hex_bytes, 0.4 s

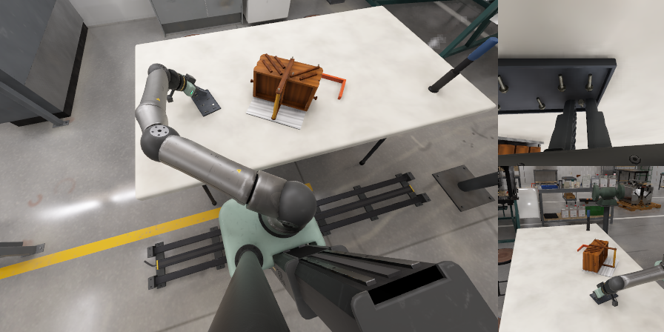R -229 608 671, 51 74 43, -64 0 77, 10. Base. Camera 626, 0 91 40, 100 0 0

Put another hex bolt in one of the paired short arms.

8078087F9800800800FFF800800800
